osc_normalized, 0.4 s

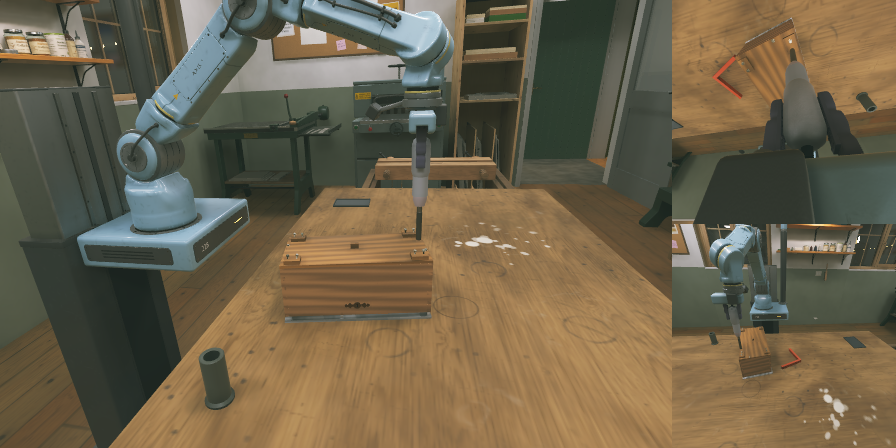R 675 -54 338, 0 0 -100, 0 -100 0, 34. Base. Camera 664 -782 479, -20 91 -35, 98 20 -5

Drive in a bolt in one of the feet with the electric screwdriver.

[-0.042, 0.000, -0.113, 0.000, 0.000, 0.000, 1.00, 0.000, 0.000, 0.000]
